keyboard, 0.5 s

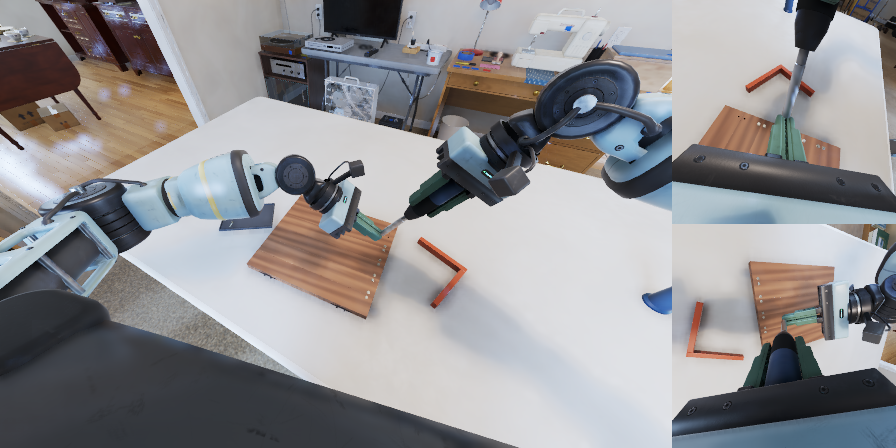R 156 278 278, -48 87 12, -84 -50 21, 32. L 85 384 295, 77 61 -19, -25 0 -97, 1. Base. Head 14 50. Camera 1262, 0 77 64, 100 0 0

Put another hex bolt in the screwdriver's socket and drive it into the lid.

R> x32 L> z15
